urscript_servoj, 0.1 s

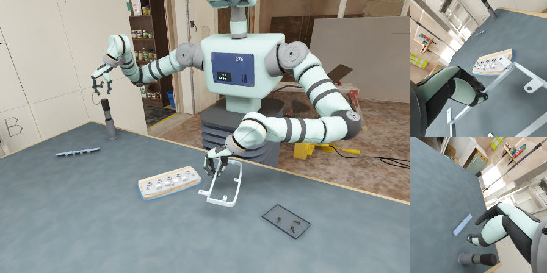R joints 18 66 22 128 113 -154 124, 402 -445 277, 0 0 -100, 76 -65 0, 15, tips 13 20 104, 13 59 105, 5 36 62. L joints 42 51 -39 109 93 -67 -2, 464 115 94, 3 -9 -100, -35 93 -10, 1, tips 13 -30 104, 18 -43 106, 3 -44 105. Torso joints 230. Base. Camera 1032 449 549, -75 -49 -44, -52 85 -4
servoj([0.3161, 1.1483, 0.3790, 2.2422, 1.9770, -2.6958, 2.1614]) # right
rq_move(208) # right
set_thumb([0.013, 0.020, 0.104]) # right
set_index([0.013, 0.059, 0.105]) # right
set_middle([0.005, 0.036, 0.062]) # right
servoj([0.7386, 0.8850, -0.6875, 1.8996, 1.6301, -1.1752, -0.0297]) # left
rq_move(252) # left
set_thumb([0.013, -0.030, 0.104]) # left
set_index([0.018, -0.043, 0.106]) # left
set_middle([0.003, -0.044, 0.105]) # left
set_torso([0.230])
set_base([0.000, 0.000, 0.0000])

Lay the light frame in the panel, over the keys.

servoj([0.3161, 1.1499, 0.3783, 2.2406, 1.9792, -2.6952, 2.1620]) # right
rq_move(209) # right
set_thumb([0.012, 0.020, 0.104]) # right
set_index([0.013, 0.058, 0.105]) # right
set_middle([0.005, 0.037, 0.063]) # right
servoj([0.7965, 0.8191, -0.7257, 1.8333, 1.7107, -1.2120, -0.1495]) # left
rq_move(255) # left
set_thumb([0.014, -0.038, 0.101]) # left
set_index([0.017, -0.037, 0.103]) # left
set_middle([0.003, -0.042, 0.104]) # left
set_base([0.000, 0.000, 0.0001])
